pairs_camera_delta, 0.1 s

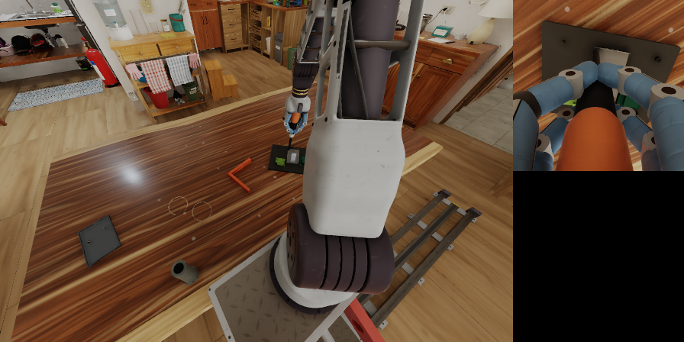R 162 -188 750, 1 65 76, 100 -3 0, 0, tips 20 -6 145, 18 5 145, -18 5 145, -18 -9 145. Base. Head -34 50. Camera 1355, 0 -64 -77

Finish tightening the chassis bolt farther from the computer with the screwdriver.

position x=+0 y=+3 z=+2 rotation rx=+0.0 ry=+0.0 rz=+0.1 grip=+1 thumb thumb_x=-2 thumb_y=+9 thumb_z=-4 index index_x=+0 index_y=-16 index_z=-8 middle middle_x=+0 middle_y=-15 middle_z=-8 ring ring_x=+0 ring_y=+15 ring_z=-7 | base forward=+0 left=+0 turn_left=+0.0
